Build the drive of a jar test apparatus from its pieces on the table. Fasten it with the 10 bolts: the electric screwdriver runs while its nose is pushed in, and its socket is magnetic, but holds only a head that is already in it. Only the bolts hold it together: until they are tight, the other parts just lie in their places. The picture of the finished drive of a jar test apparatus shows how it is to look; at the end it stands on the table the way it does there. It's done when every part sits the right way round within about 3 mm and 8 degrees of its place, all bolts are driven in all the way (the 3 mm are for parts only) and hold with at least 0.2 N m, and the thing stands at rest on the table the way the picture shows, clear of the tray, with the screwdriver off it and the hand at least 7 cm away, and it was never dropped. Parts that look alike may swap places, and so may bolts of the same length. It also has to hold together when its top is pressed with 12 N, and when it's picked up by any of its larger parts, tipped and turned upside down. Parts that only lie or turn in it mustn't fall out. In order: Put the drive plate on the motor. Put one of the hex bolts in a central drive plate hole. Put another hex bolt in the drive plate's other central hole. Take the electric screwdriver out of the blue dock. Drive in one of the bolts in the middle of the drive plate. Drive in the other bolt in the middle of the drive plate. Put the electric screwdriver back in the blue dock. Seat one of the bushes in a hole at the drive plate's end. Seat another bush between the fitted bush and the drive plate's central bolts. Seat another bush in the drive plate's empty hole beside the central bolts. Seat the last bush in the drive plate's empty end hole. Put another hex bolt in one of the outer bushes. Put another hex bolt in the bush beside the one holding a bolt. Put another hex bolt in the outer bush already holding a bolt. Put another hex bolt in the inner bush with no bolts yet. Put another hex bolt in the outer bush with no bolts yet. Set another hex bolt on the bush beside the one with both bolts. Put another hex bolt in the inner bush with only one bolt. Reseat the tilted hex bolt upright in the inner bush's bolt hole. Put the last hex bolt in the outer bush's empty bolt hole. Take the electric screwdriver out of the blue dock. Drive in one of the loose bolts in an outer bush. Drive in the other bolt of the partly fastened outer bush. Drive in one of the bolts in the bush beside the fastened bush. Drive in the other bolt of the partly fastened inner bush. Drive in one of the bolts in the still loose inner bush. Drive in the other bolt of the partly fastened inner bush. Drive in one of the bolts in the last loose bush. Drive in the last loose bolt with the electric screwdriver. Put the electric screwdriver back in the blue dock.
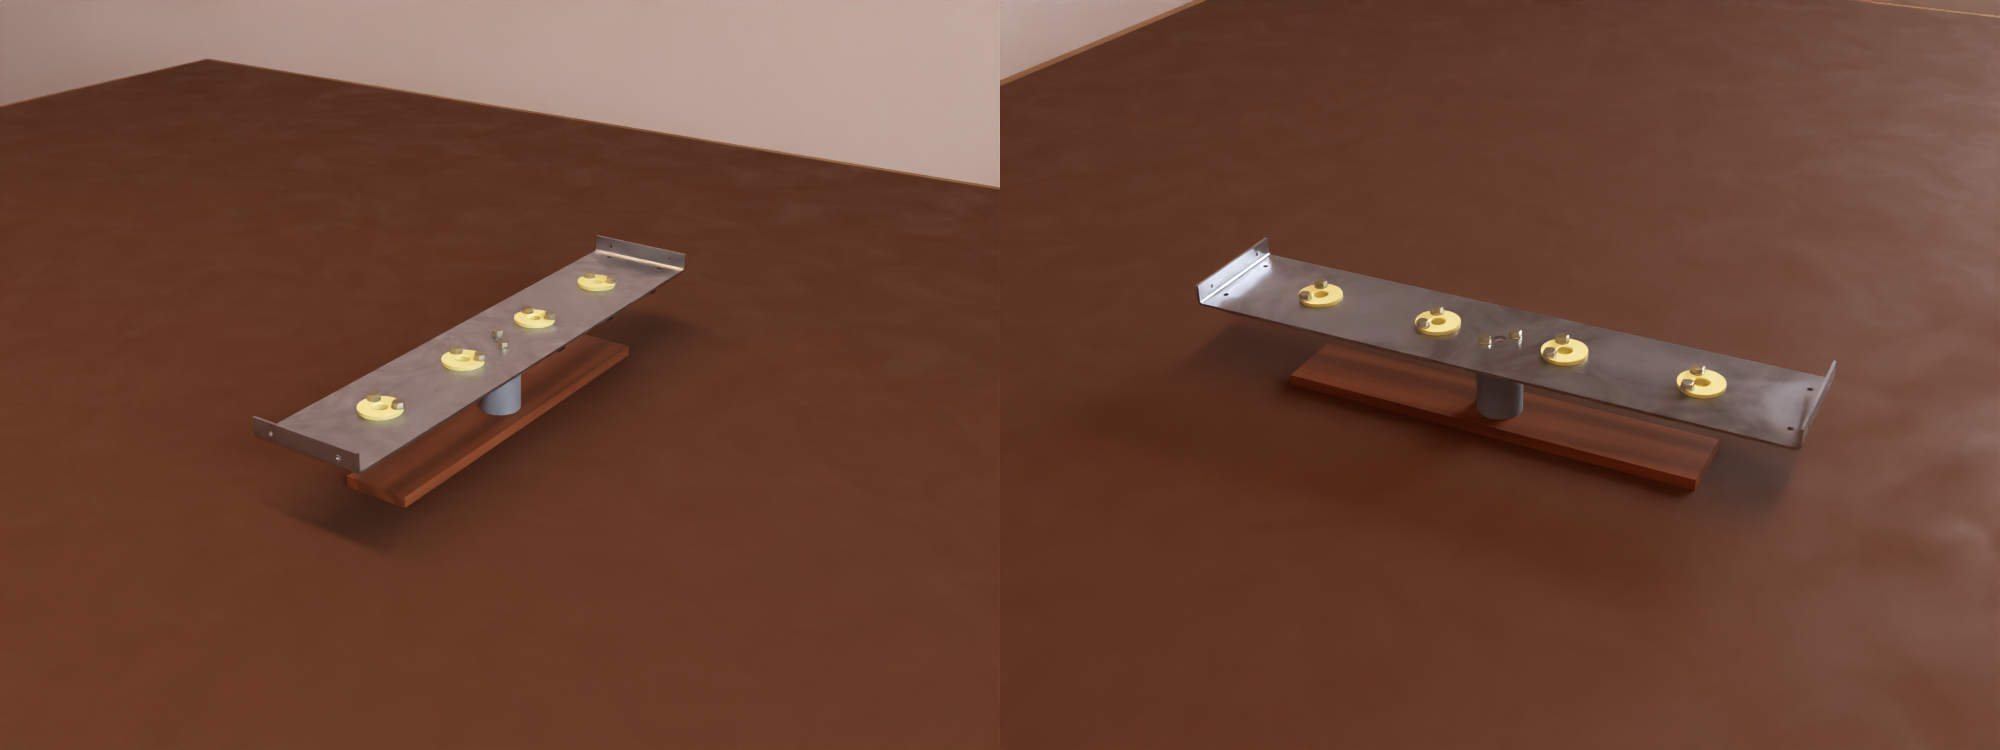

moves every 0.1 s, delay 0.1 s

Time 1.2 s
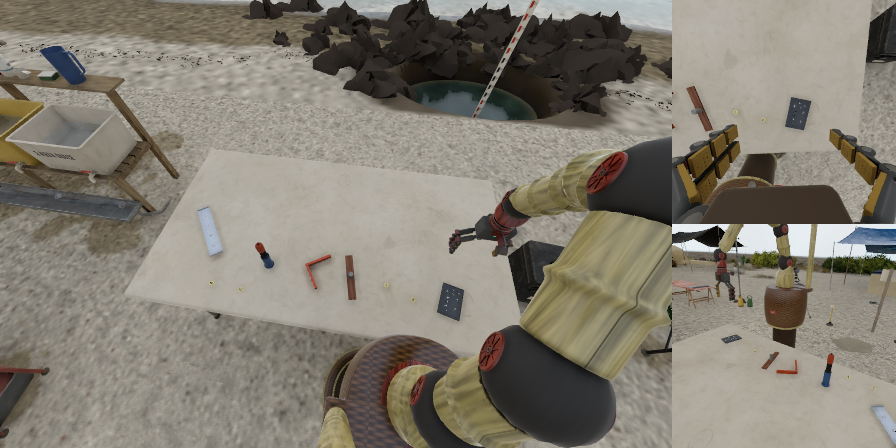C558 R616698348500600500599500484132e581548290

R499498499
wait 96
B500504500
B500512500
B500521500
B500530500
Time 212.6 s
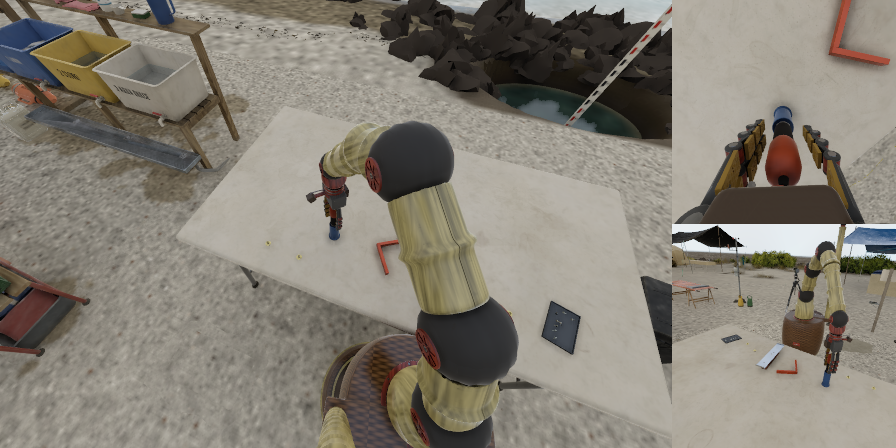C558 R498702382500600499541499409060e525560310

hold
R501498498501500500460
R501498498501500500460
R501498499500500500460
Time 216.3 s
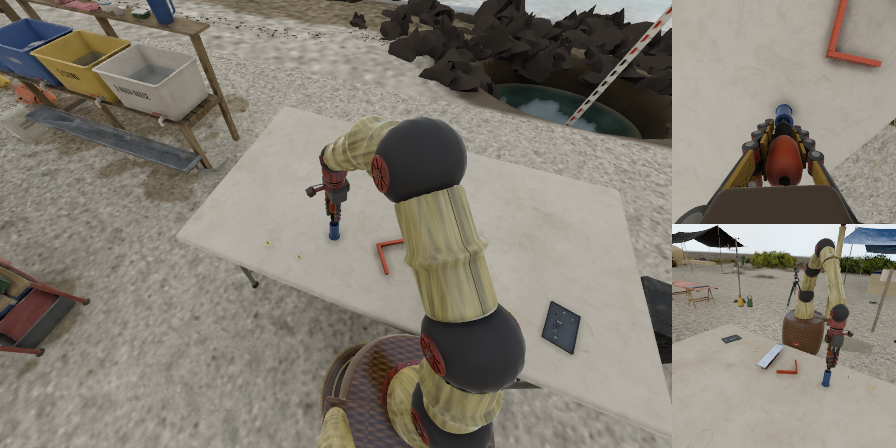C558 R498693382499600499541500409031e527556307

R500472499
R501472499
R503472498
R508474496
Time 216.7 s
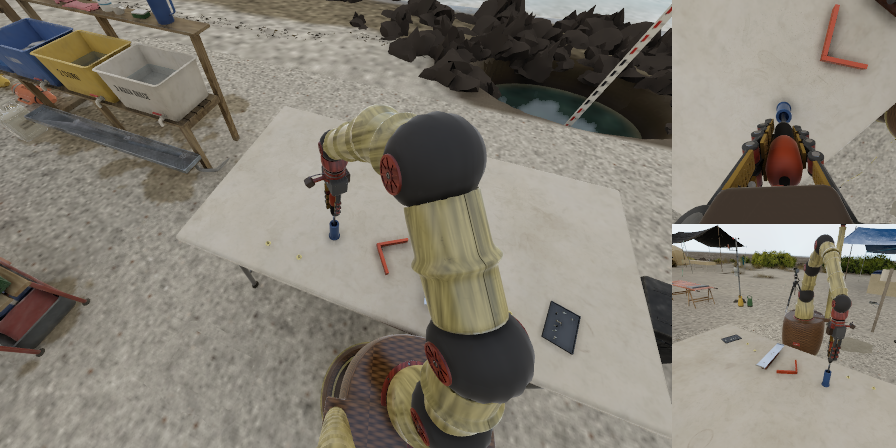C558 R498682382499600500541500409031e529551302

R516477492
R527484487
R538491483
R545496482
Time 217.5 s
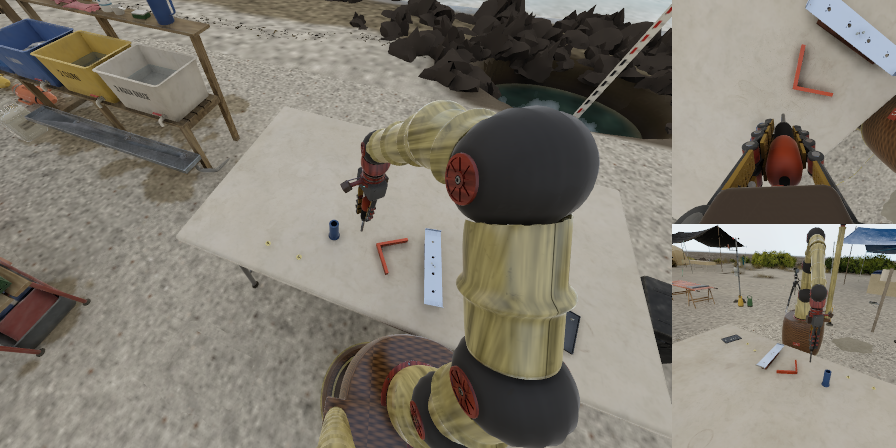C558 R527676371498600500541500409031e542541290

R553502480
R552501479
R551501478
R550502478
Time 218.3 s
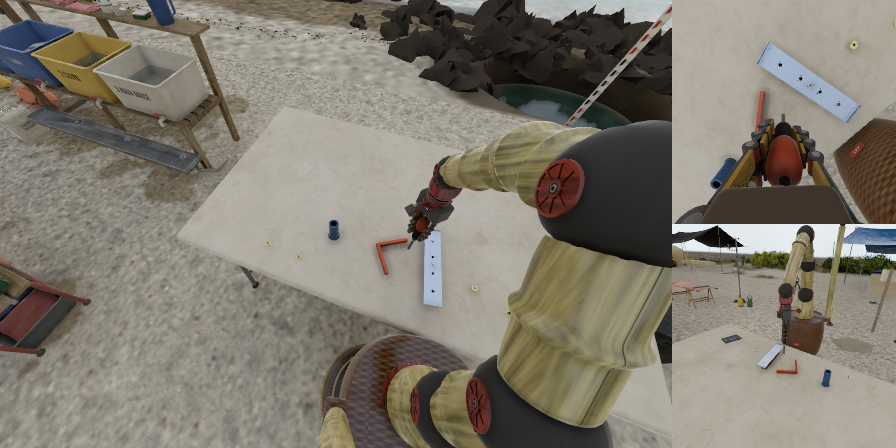C558 R570680356498600500541501409031e557538281

R543504482
R538504484
R533506486
R528509489
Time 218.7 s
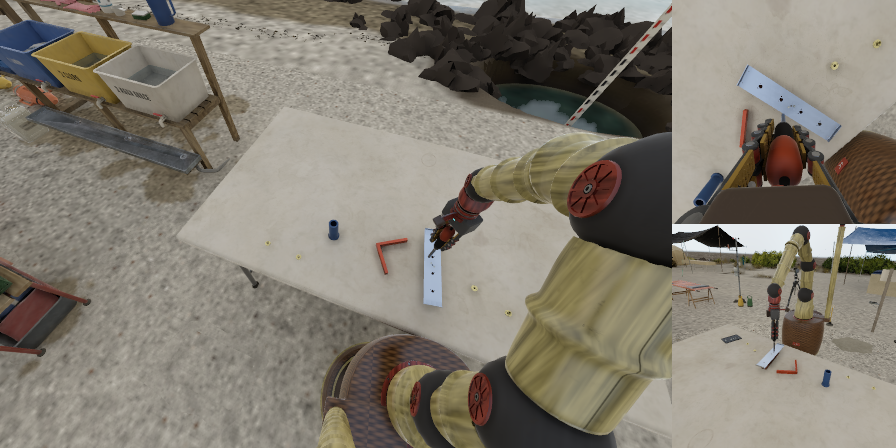C558 R587683349498600500540500409031e563538279

R520511492
R511512495
R505510497
R501504499
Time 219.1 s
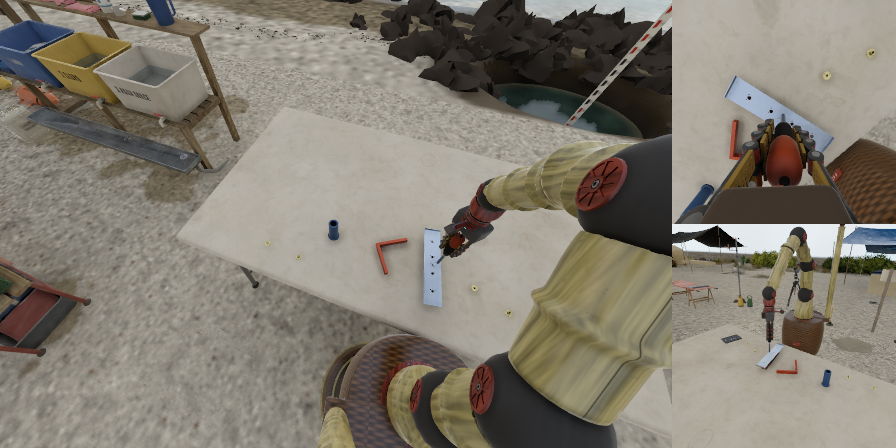C558 R594688346499600499541500409031e568540281

hold
hold
hold
hold
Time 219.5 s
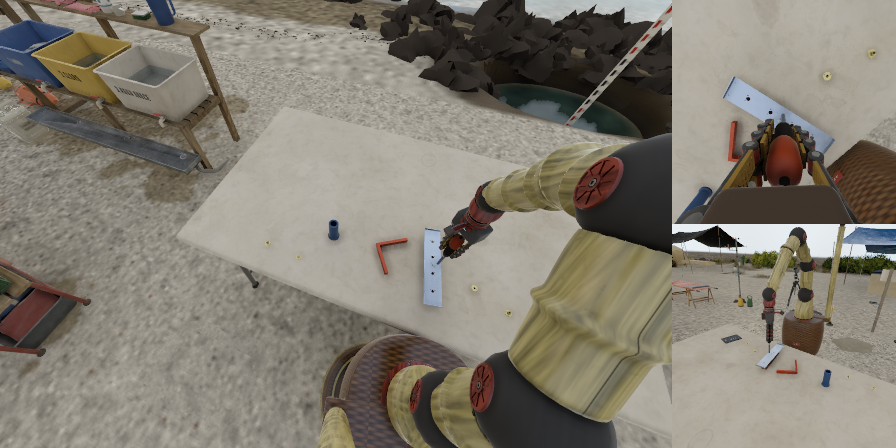C558 R594689346499600500541500409031e568540282

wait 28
R499498499
R496498501
R493499502
R491499503
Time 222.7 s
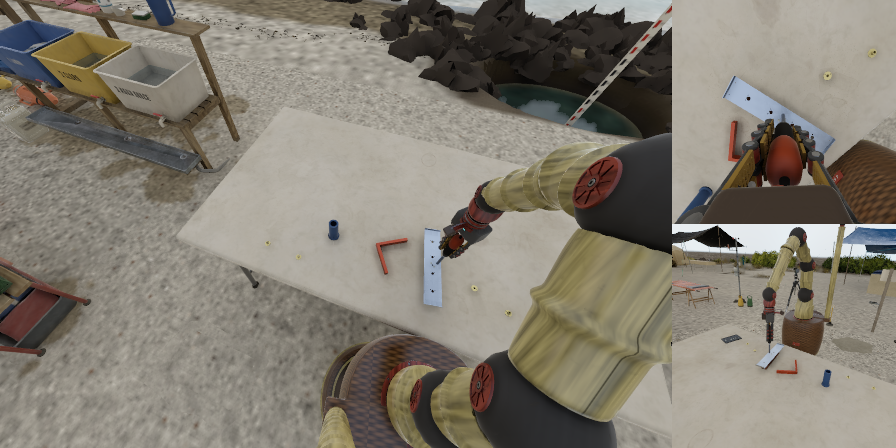C558 R594689346499600500541500409031e568541282

R491499502499500500500
R493499502
R495500501
R497499500
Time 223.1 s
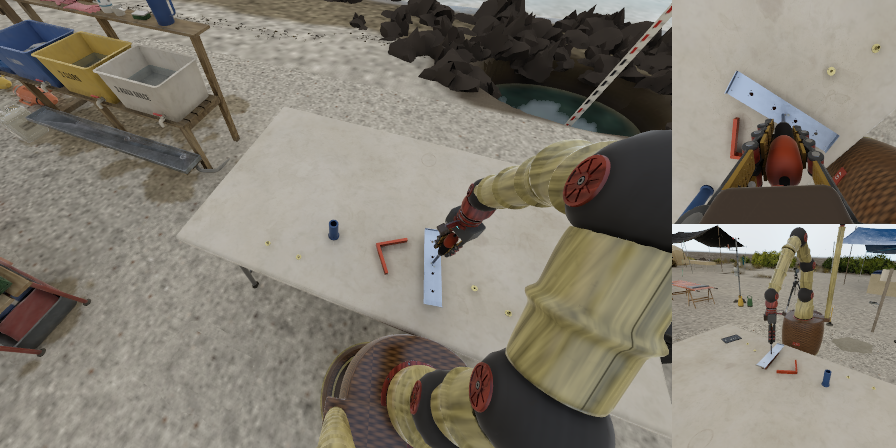C558 R590690348500600498540499409031e567541283

R499498499
hold
hold
hold
hold
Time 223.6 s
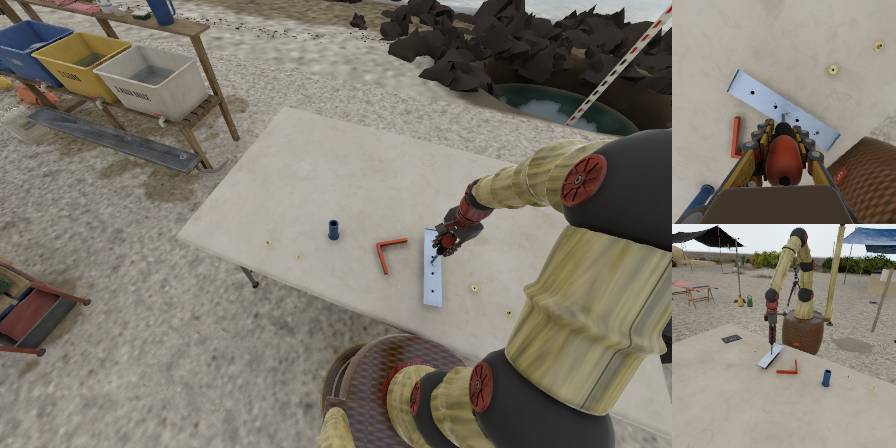C558 R589690348499600498540499409031e567541284

R500499499
R499500498
R499501497500503500500
R499501497500510500500
R500500499500516501500
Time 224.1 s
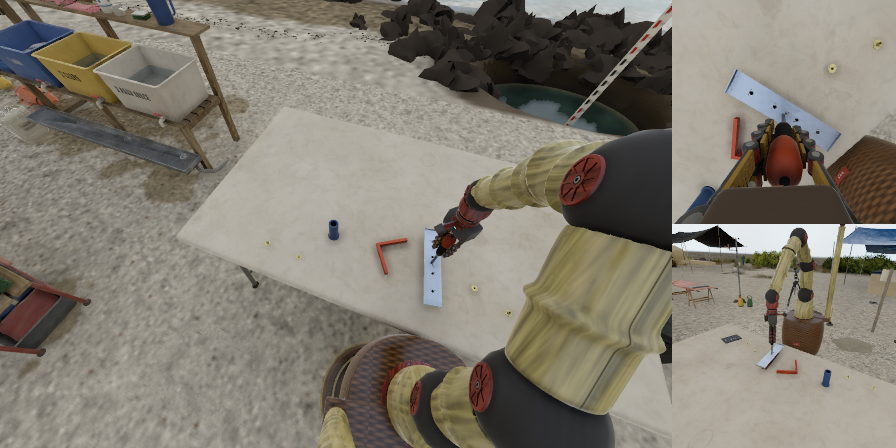C558 R589691348500600498537499407031e567541284

R501500499500519501500
R501501500500519500500
R500501500500519500500
R500500499500516500500
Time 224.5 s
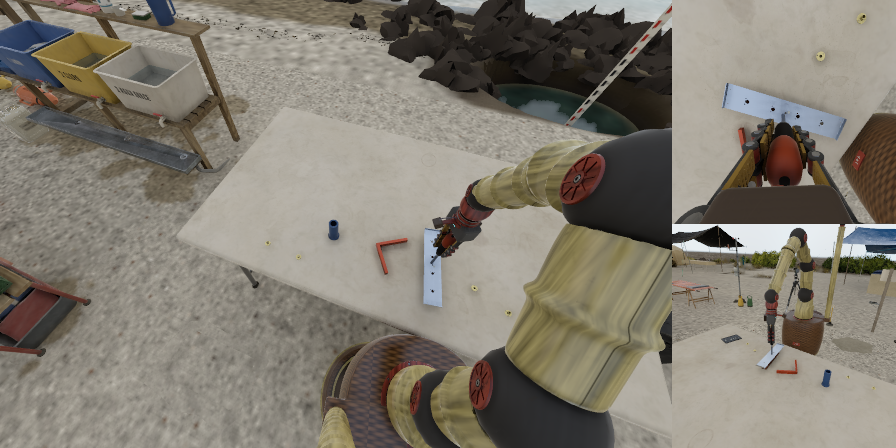C558 R590691348499600498511498401031e567542285

R500500499501509500500
hold
hold
hold
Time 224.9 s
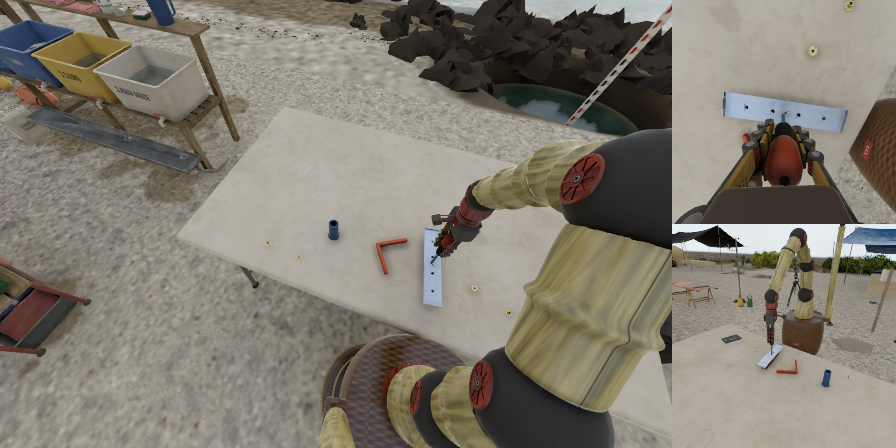C558 R590691348499600499500499400031e567542285

hold
hold
hold
hold
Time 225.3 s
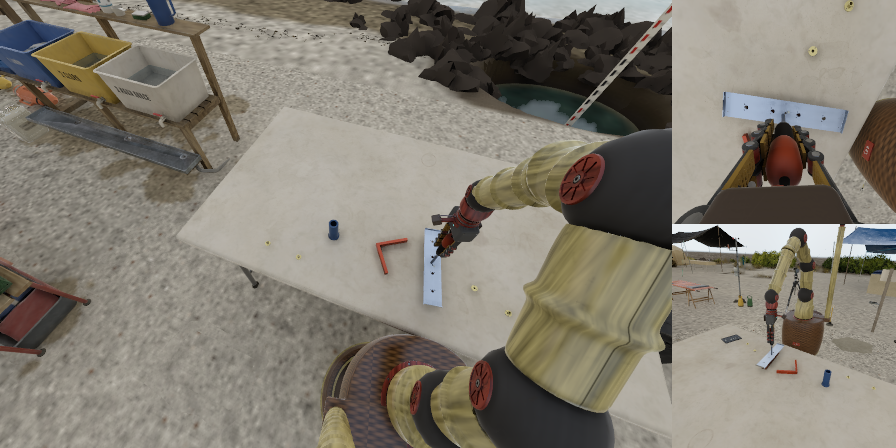C558 R590691348499600499500499400031e567542284

R500499498
hold
hold
hold
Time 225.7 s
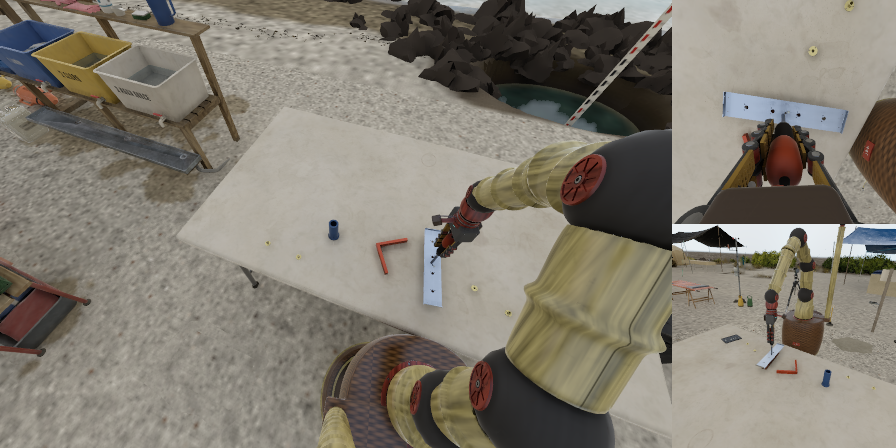C558 R590691348499600499500499400031e567542284

hold
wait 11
R499501498
R499503498
R499504498
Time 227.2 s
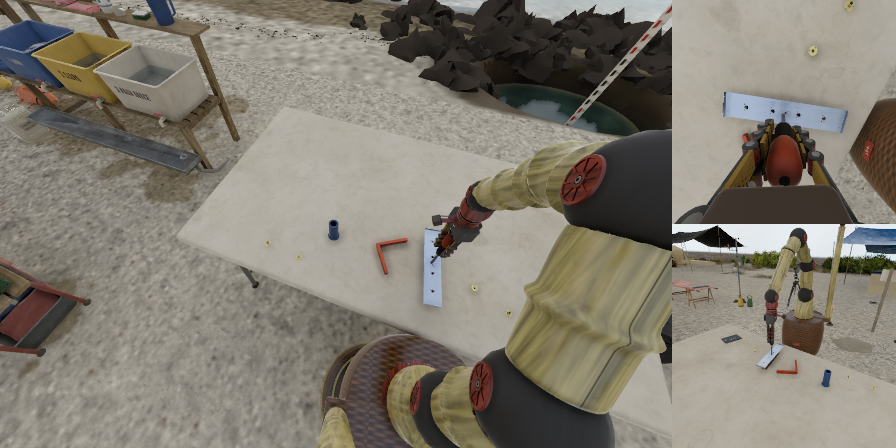C558 R590691348499600499500499400031e567542284

R500505499
R500505499
hold
hold
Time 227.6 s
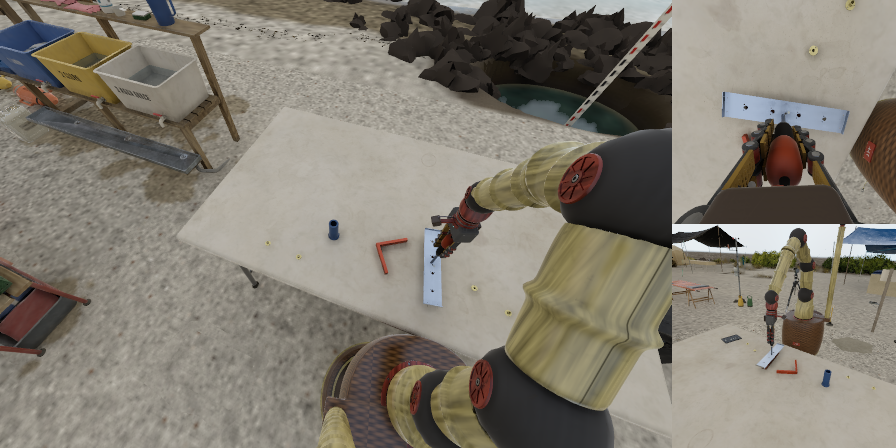C558 R590692348499600499500499400031e568542286

hold
hold
hold
hold
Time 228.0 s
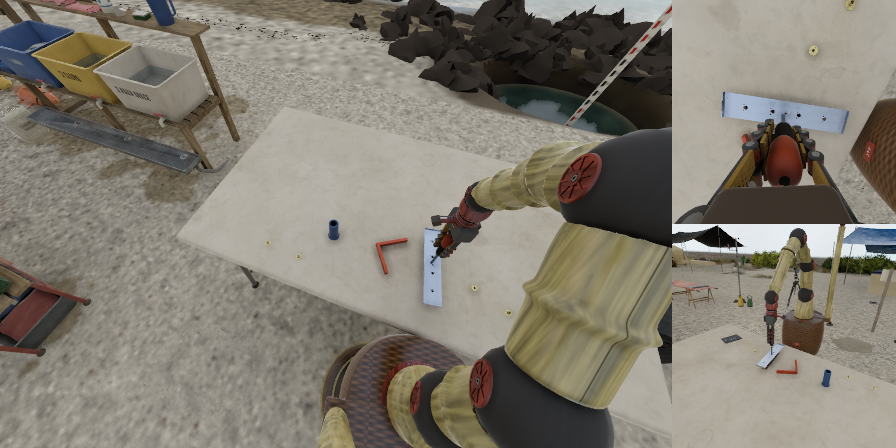C558 R590692348499600499500499400031e568542286

hold
R499503498
hold
hold
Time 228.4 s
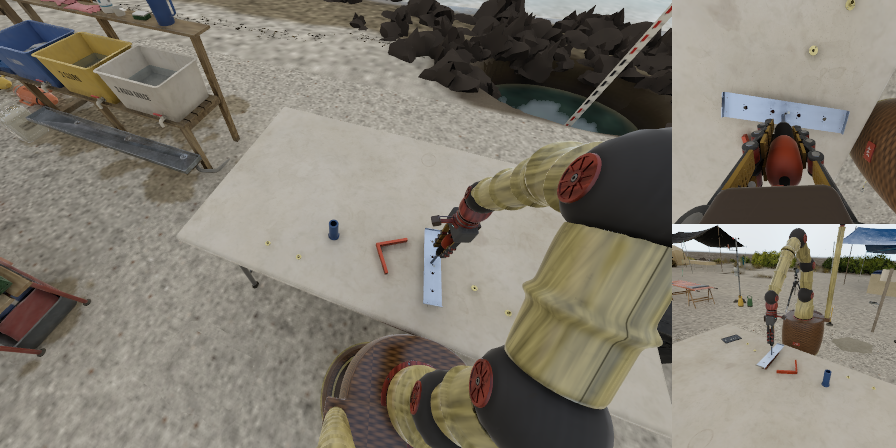C558 R590693348499600499500499400031e568542286

hold
hold
hold
R500503498
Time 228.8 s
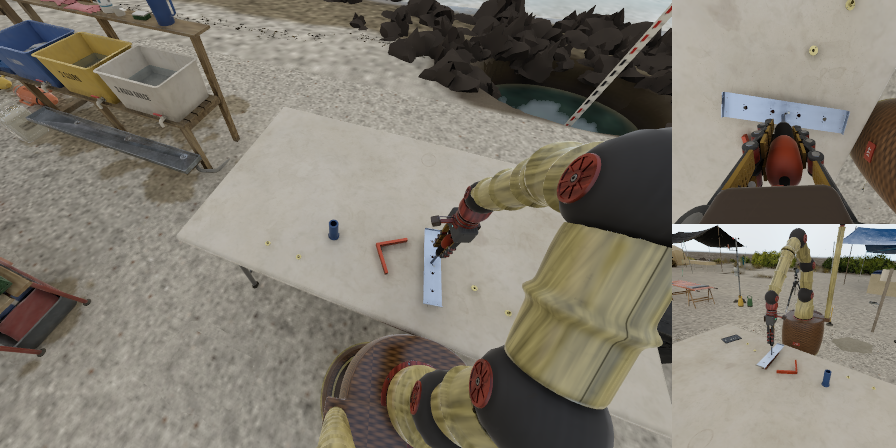C558 R590693348499600499500499400031e567542286

R500505498
R499507498
R499507498
hold
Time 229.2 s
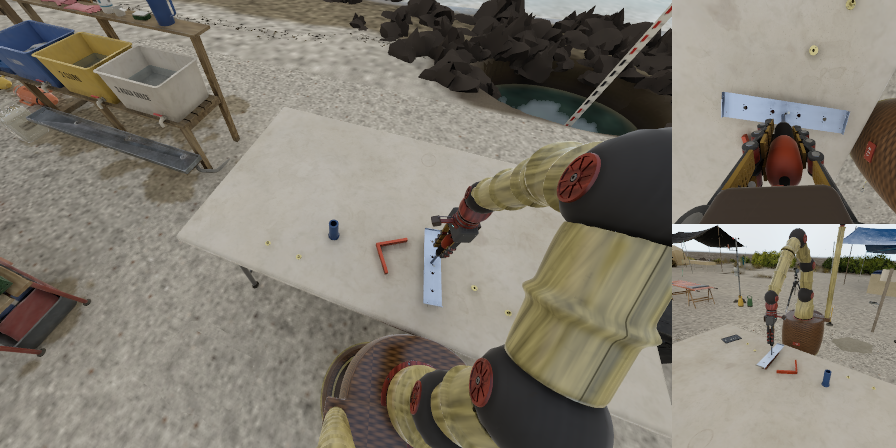C558 R590693349499600499500499400031e568543286

hold
hold
hold
hold
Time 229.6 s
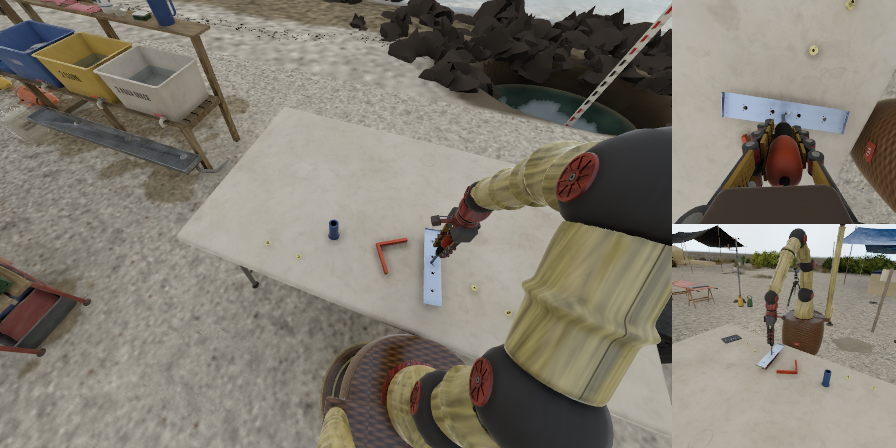C558 R590693349499600498500498400031e568543287

hold
hold
hold
hold
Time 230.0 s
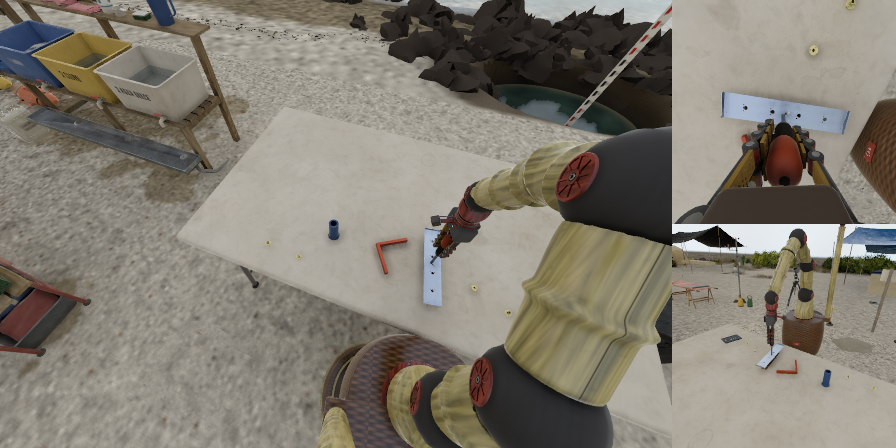C558 R590693349499600498500498400031e568543287

hold
hold
hold
hold
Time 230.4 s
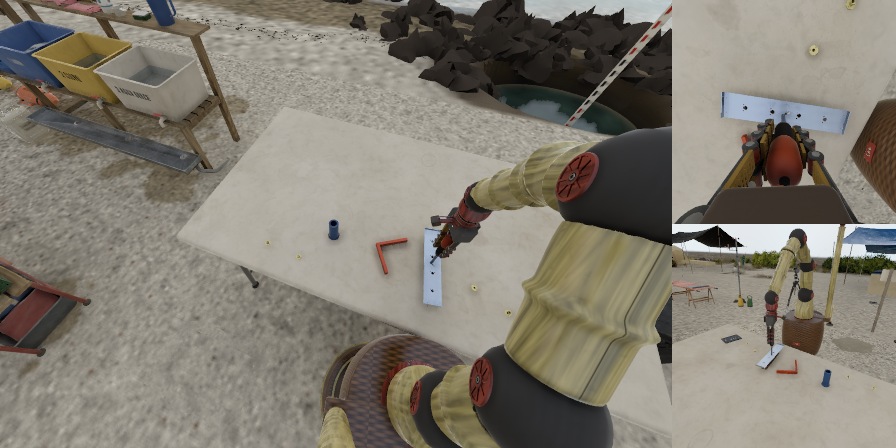C558 R590693349499600499500499400031e568543287

hold
hold
hold
hold
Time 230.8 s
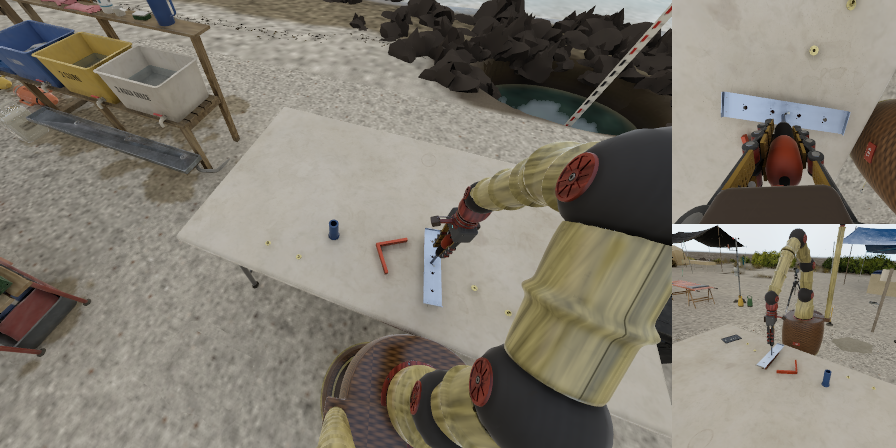C558 R590693349499600499500499400031e568543287

hold
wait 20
R500501498
R501497500498500500500
R502497507493500501500
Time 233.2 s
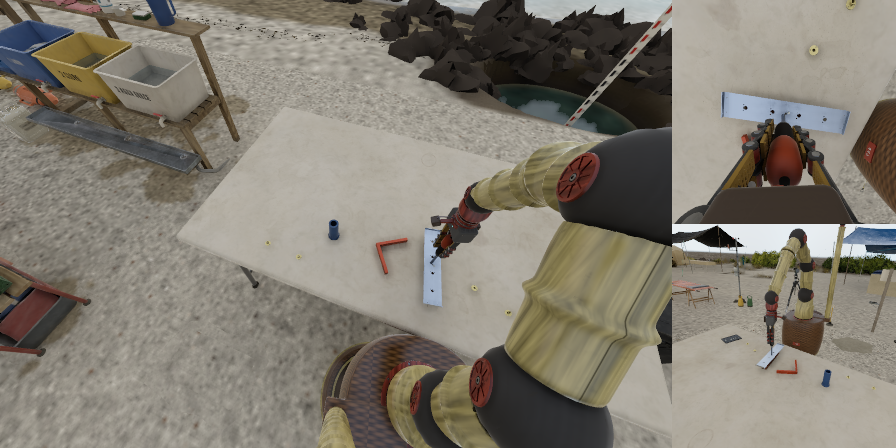C558 R590693349499600498500498400031e568543286

R503500513489500502500
R504501517486500503500
R504502517487500503500
R504503517488500502500
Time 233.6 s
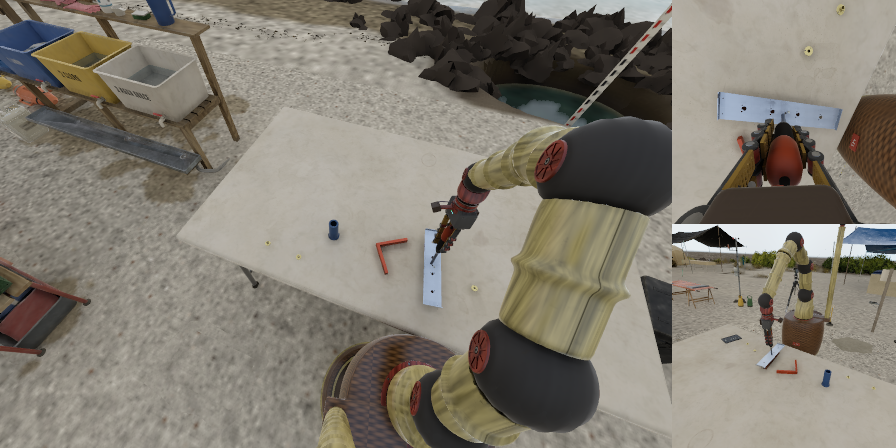C558 R591693354495597477501477403031e570548297

R503503516489500502500
R503503515489500502500
R502502514490500502500
R501499510492500501500
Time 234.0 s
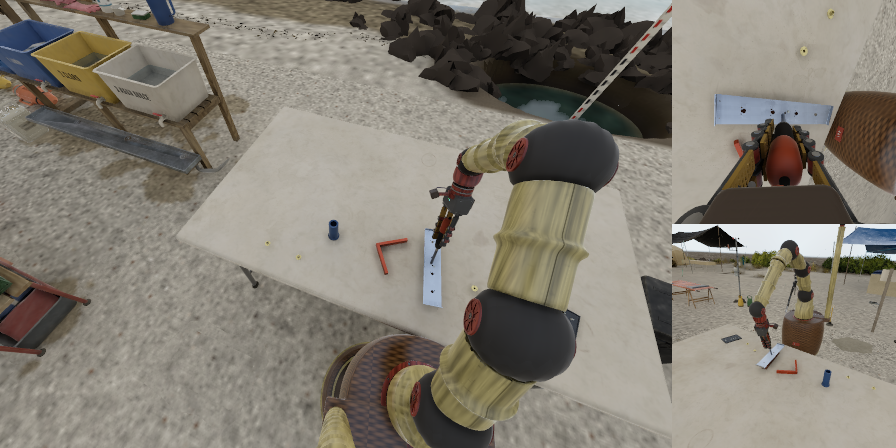C558 R592695360491590458502458409031e574560312

R500494506494500501500
hold
hold
hold
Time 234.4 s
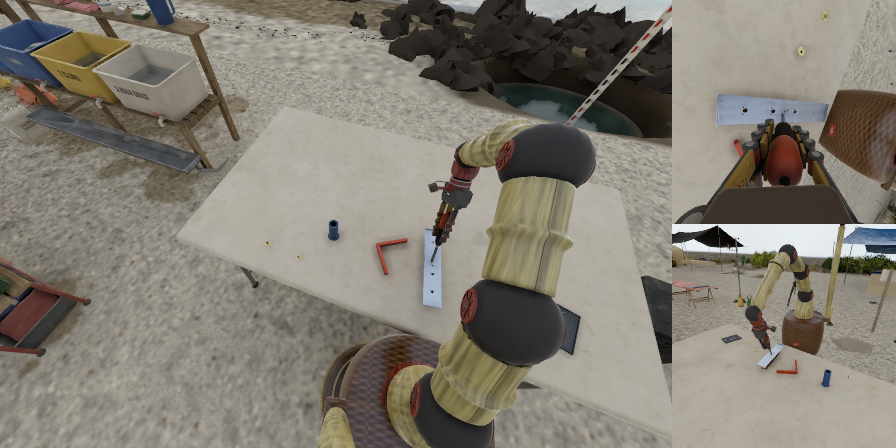C558 R592694362490587451502451413031e575565318

hold
hold
hold
hold
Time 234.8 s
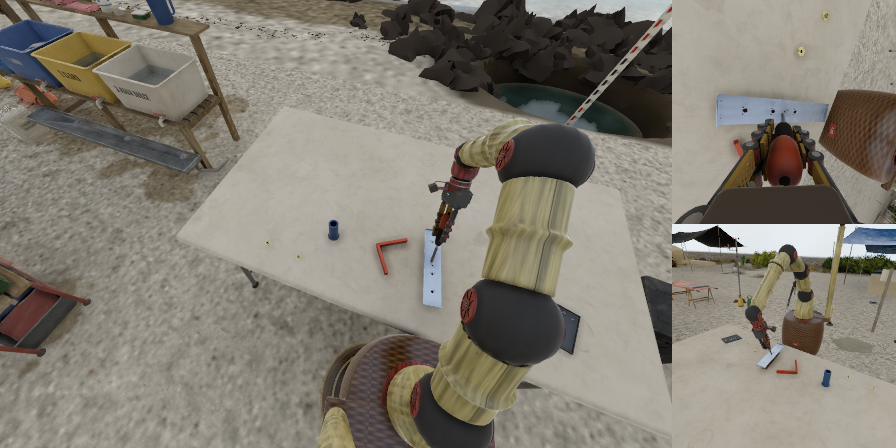C558 R592694362490587451502451413031e575566318

hold
hold
hold
hold
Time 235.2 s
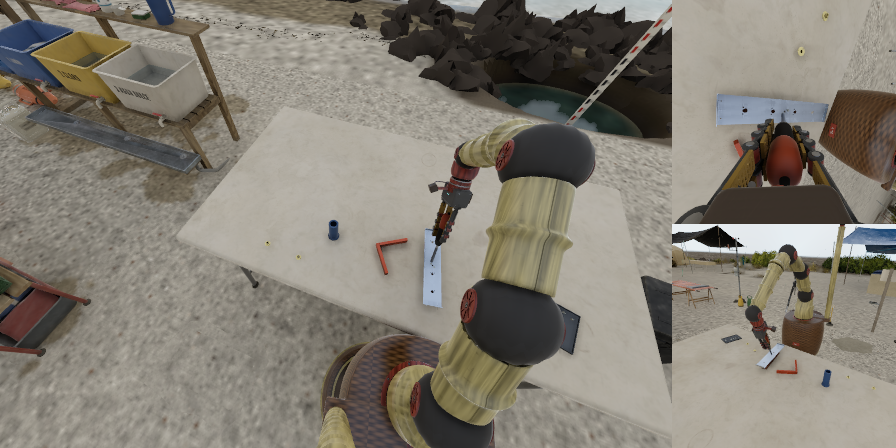C558 R592694362490587451502451413031e575565318

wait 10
R500497499
R501494496502498500500
R501490493506496501500
R501489487511493502500
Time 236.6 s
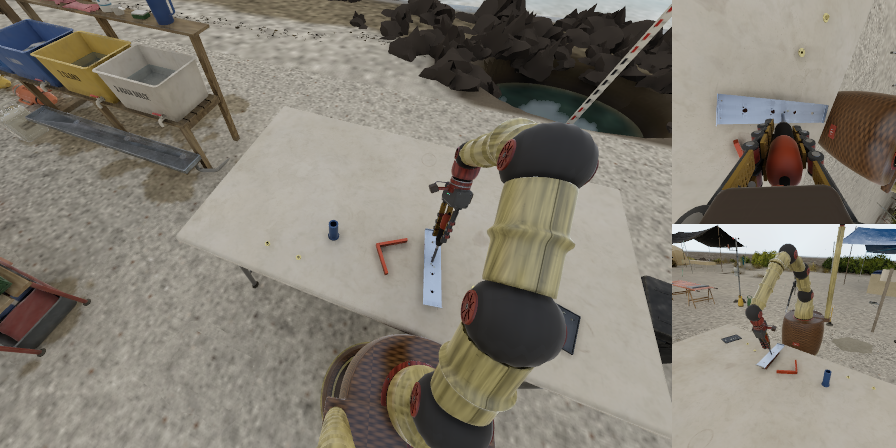C558 R592693361491588453504453412031e575565316

R502489484514490502500
R502491481515489501500
R502492482514489500500
R502493481514489500500
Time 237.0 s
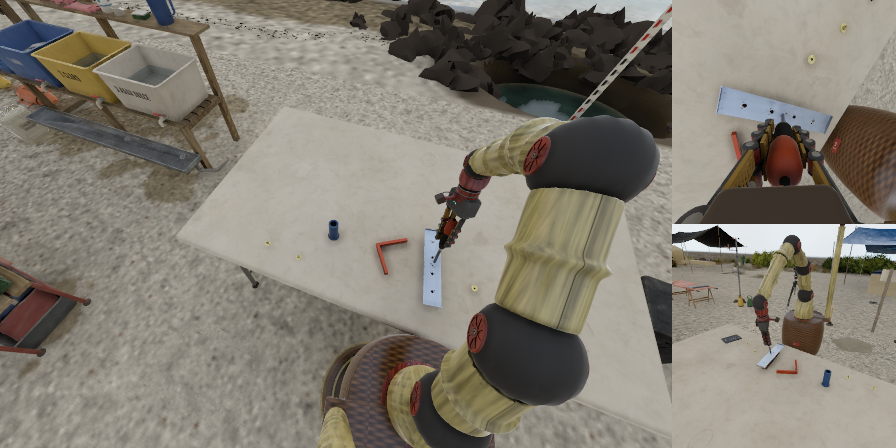C558 R593690355494596471518472406031e573553304

R502493482514489500500
R502493482514489499500
R502494483512489498500
R501498488509492499500
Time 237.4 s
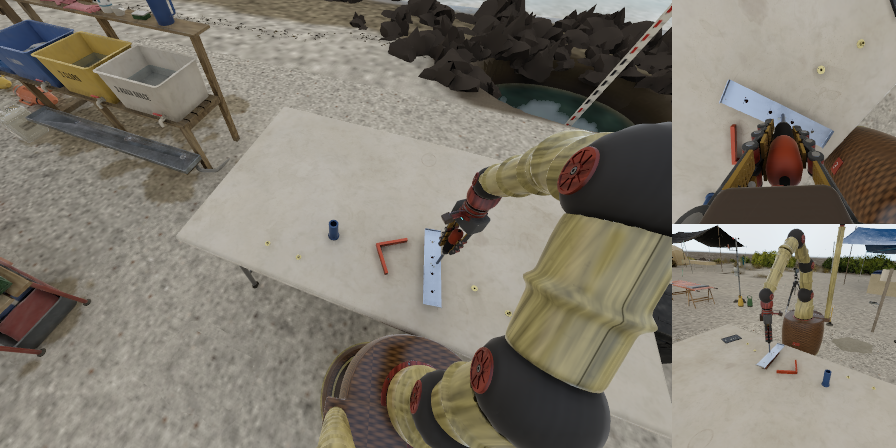C558 R594688348498600491534492406031e569543288

R501502493505496499500
R501503497502498500500
hold
hold
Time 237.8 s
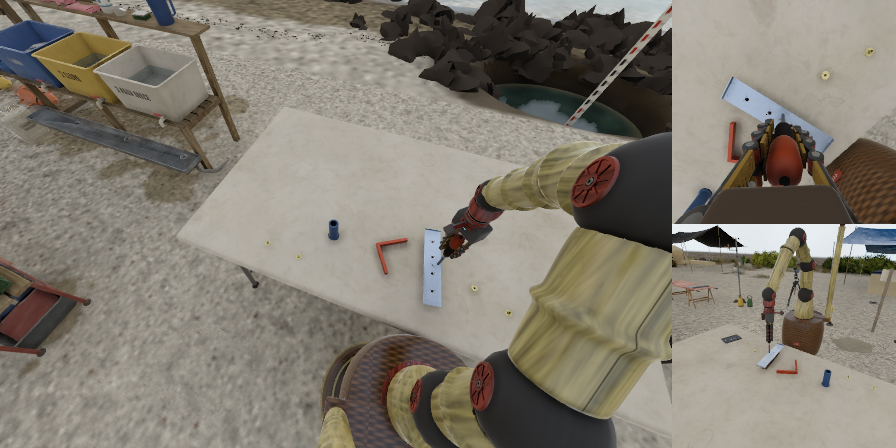C558 R595689346499600498539498408031e568541283

hold
R500497498
hold
hold
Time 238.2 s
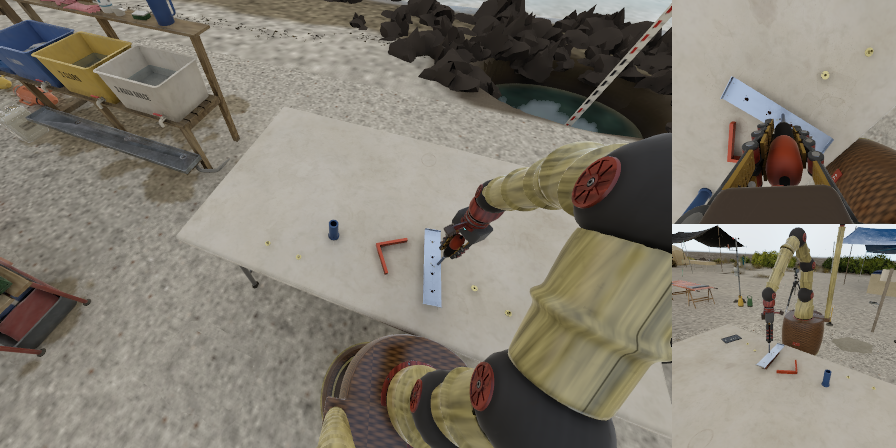C558 R595689346499600498539498408031e568541282

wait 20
R498498498
R494498496
R491499495
R492500495
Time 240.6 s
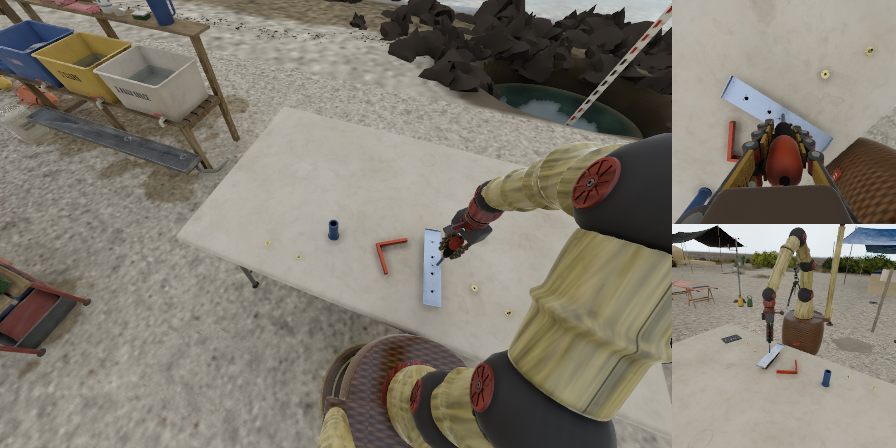C558 R593689345499600498539498408031e568541282

R494501496
hold
hold
hold
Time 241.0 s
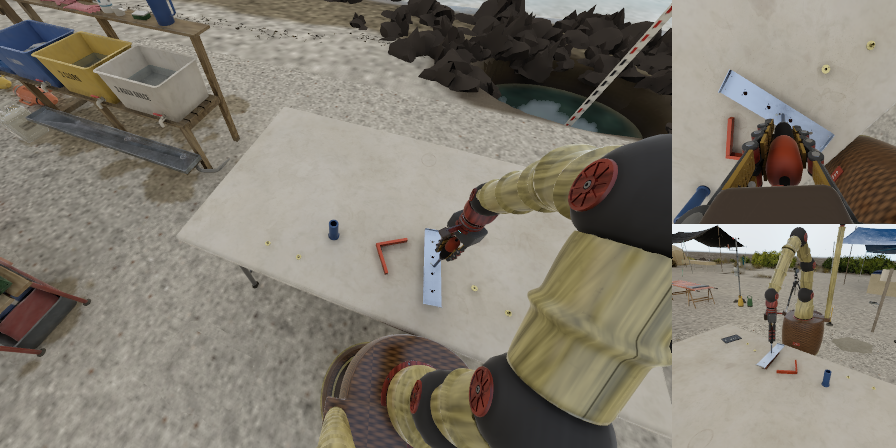C558 R591690344499600498539498408031e567541282

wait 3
R500499499
R501500500501500499500
R501501500501506499500
R500501499500513500500
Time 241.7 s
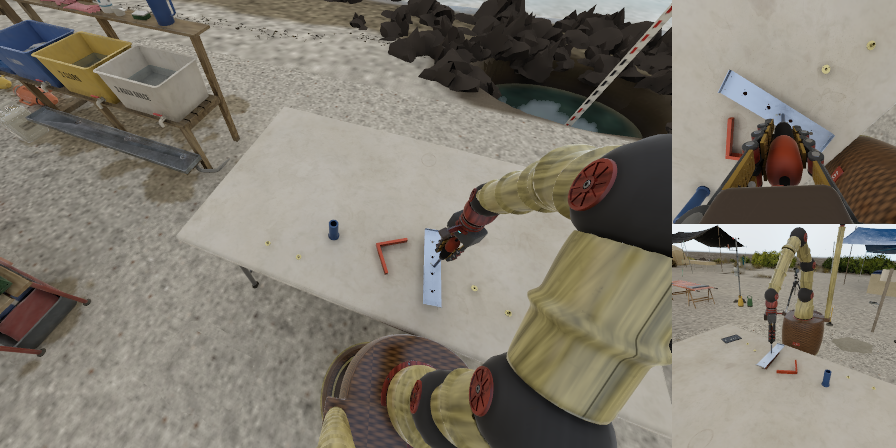C558 R591691344500600498539498408031e567541282

R500500499500517500500
R500500499500519500500
R500500499501519500500
R501500499501519500500
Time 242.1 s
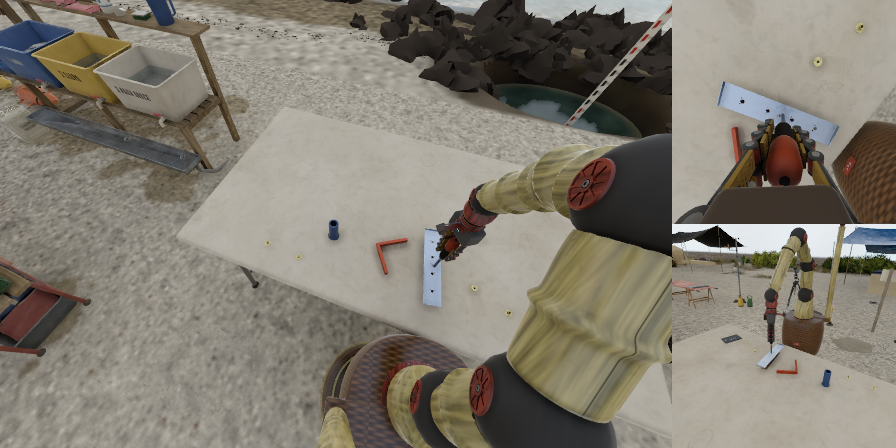C558 R591691345499600498518498402031e567541282

R501500499501514500500
hold
hold
hold
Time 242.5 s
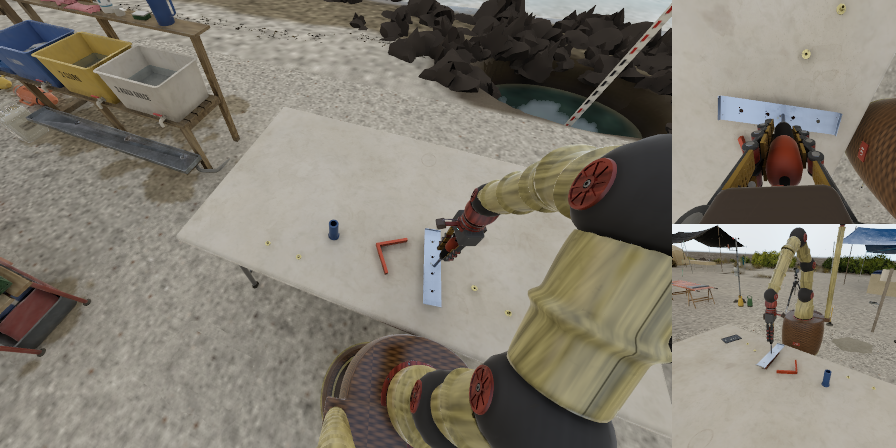C558 R592691345498600498499498400031e568541282

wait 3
R500498500
R500496500
R500496499500505499500
R500497498500513500500
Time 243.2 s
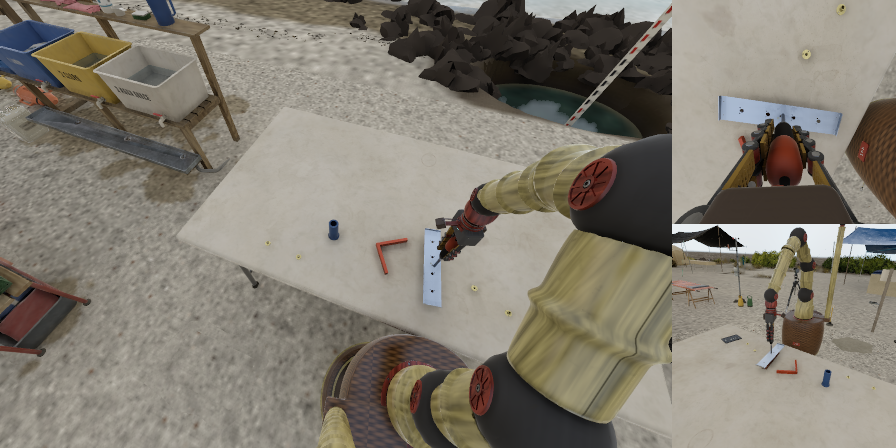C558 R592691345499600499499499400031e567541282

R500497498500518500500
R500498499500519500500
R500498499500516500500
R500500499500512500500
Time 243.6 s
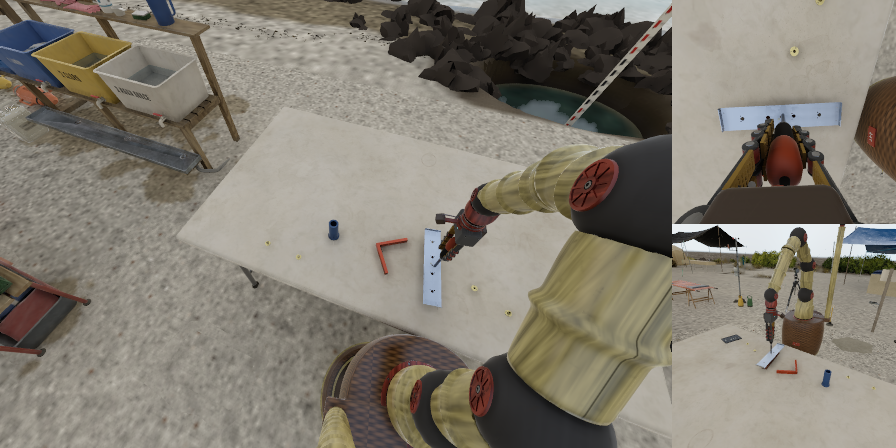C558 R592690345499600499476498403031e567541282

R500500499501511500500e503500506
R500500499501512500500
R500500499500514500500
R500500499500514500500
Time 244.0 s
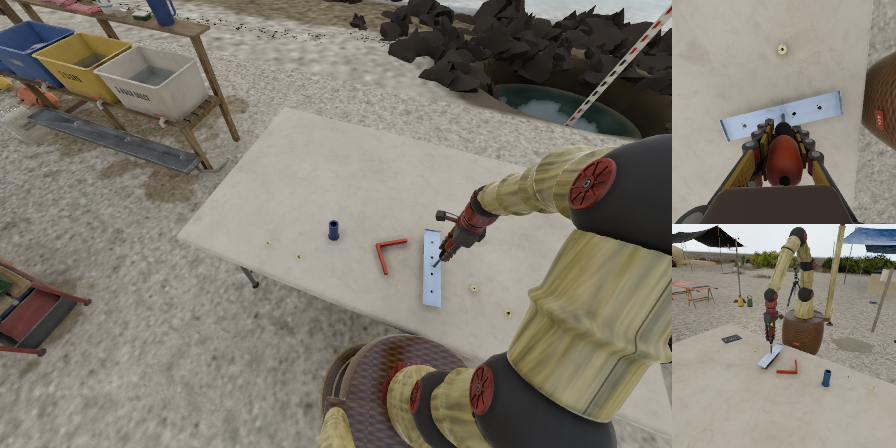C558 R592692345498600499459499409031e568541283

R499500499500514499500
R500499499500514499500
R500499499500510499500
hold
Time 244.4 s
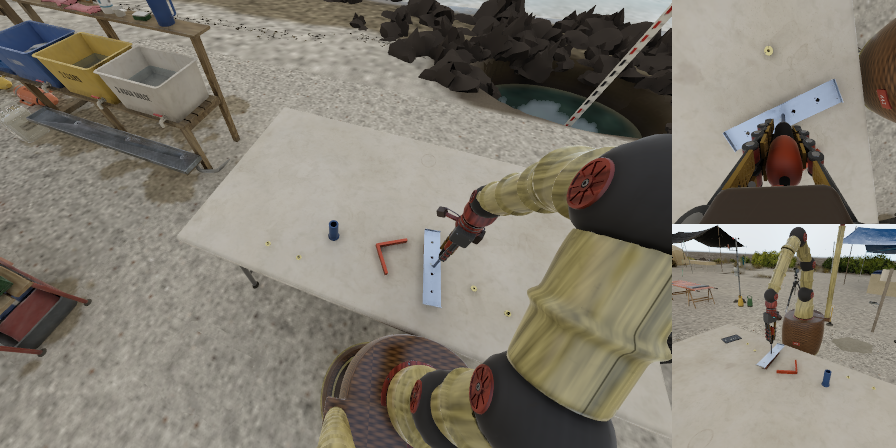C558 R592692345498600499440498420031e568541283

hold
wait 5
R501498500
hold
hold
